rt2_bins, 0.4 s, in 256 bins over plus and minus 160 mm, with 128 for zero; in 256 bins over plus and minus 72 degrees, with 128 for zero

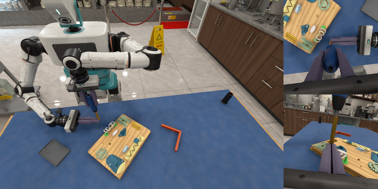R 360 49 88, 7 99 -8, 100 -7 0, 2. L 362 58 250, 0 1 -100, 2 -100 -1, 32. Base. Camera 801 238 768, -67 12 -73, 15 99 2

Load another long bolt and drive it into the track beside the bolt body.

0 128 128 128 128 128 128 222 128 128 128 128 128 128 210 128 128 128
